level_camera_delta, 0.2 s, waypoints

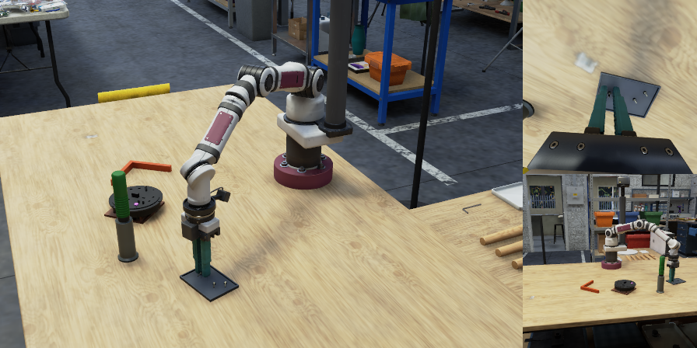R -136 830 1171, -1 100 0, 76 1 -65, 11. Camera 1605, 0 45 89, 100 1 0

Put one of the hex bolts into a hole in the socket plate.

R500501500499500500489
